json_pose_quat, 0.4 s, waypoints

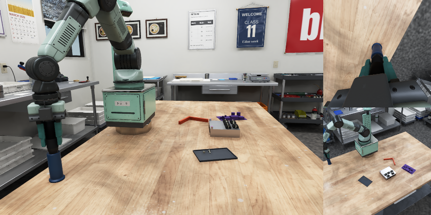R -81 -524 132, -1 0 -100, -86 -51 1, 33. Camera 391 -1065 372, -21 95 -22, 98 21 -2
{"arm": {"position": [-0.081, -0.524, 0.132], "rotation": [0.004, 0.869, -0.494, -0.001], "gripper": 0.033}}

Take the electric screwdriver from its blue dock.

{"arm": {"position": [-0.081, -0.523, 0.172], "rotation": [0.000, 0.870, -0.494, 0.000], "gripper": 0.000}}
